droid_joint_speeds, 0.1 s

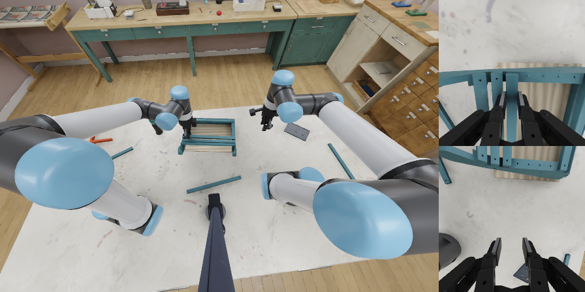R joints -2 -22 130 107 90 -88, 379 -299 200, 1 0 -100, 100 -8 1, 36. L joints 24 6 118 120 90 -73, 419 111 120, -6 4 -100, 99 -14 -6, 18. Camera -94 -7 847, 49 -6 -87, -11 -99 0

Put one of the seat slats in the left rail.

[0.00, 0.00, 0.00, 0.00, 0.00, 0.00, 0.57, 0.01, 0.01, 0.00, 0.00, 0.01, 0.01, 0.62]
